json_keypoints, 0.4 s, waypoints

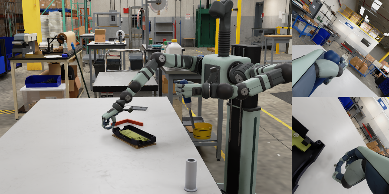R 701 -133 16, 9 -1 -100, 99 -4 9, 0, tips 15 32 90, 17 43 91, 6 37 56, -8 34 50. L 566 335 321, 34 -94 1, -94 -34 0, 0, tips 31 -54 86, 16 -29 65, 5 -27 63, -7 -23 59. Base. Camera 1300 1561 589, -43 -88 -22, -90 44 -1
{"right": {"points": [689.7, -132.2, 135.1, 690.8, -132.5, 14.7, 710.7, -133.3, 16.5], "thumb": [14.7, 32.0, 89.8], "index": [16.6, 42.7, 91.4], "middle": [5.5, 36.8, 55.6], "ring": [-8.0, 33.8, 50.2]}, "left": {"points": [525.2, 447.6, 320.3, 557.0, 331.4, 321.3, 575.8, 338.3, 321.4], "thumb": [30.5, -54.1, 85.8], "index": [16.4, -29.4, 64.6], "middle": [4.5, -26.7, 62.6], "ring": [-7.0, -23.0, 59.0]}, "base": [0.0, 0.0, 0.000]}

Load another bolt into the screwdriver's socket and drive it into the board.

{"right": {"points": [689.8, -132.7, 141.9, 690.5, -133.0, 21.5, 710.9, -133.8, 23.4], "thumb": [15.2, 34.4, 88.5], "index": [16.9, 39.8, 89.4], "middle": [5.5, 37.8, 53.9], "ring": [-9.0, 35.5, 48.3]}, "left": {"points": [525.3, 447.5, 321.2, 557.1, 331.3, 321.7, 575.9, 338.2, 321.8], "thumb": [27.8, -63.9, 80.3], "index": [16.8, -36.7, 42.6], "middle": [4.7, -36.6, 44.7], "ring": [-8.8, -37.6, 43.6]}, "base": [0.0, 0.1, 0.000]}
